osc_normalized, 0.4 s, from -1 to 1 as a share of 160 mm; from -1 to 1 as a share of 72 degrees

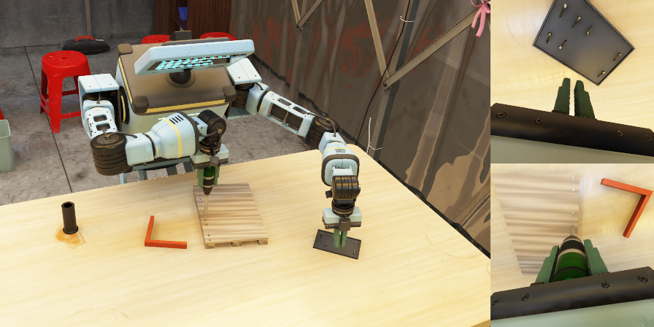R 368 16 176, 0 0 -100, 1 -100 0, 38. L 649 358 56, 8 7 -99, 33 94 9, 9. Base. Camera 1657 -544 1150, -74 40 -54, 42 90 9

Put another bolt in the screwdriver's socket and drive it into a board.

[-0.002, 0.000, -0.008, 0.000, -0.004, -0.008, 0.99, 0.088, 0.292, -0.015, 0.028, 0.020, -0.284, 0.84, 0.000, 0.000, 0.000]
